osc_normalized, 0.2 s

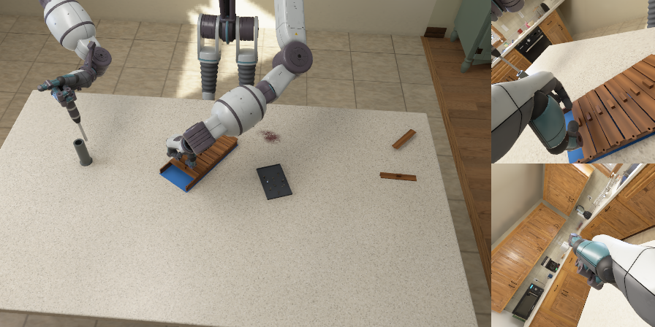R 698 -428 353, 92 40 0, 40 -92 0, 0, tips 71 123 96, 33 57 70, 7 45 70. L 663 -96 66, 1 -2 -100, 54 84 -1, 16, tips 24 -32 133, 26 -84 135, 9 -54 92. Base. Camera 1721 210 1376, -63 -4 -77, -8 100 1

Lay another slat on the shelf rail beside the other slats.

[0.000, 0.000, 0.000, 0.000, 0.000, 0.000, 1.00, 0.000, 0.000, 0.000, 0.000, 0.000, 0.000, 0.000, 0.000, 0.000, -0.007, 0.043, 0.103, 0.001, 0.001, 0.046, 0.73, 0.000, 0.000, 0.000, 0.000, 0.000, 0.000, 0.000, 0.000, 0.000, 0.000, 0.000, 0.000]
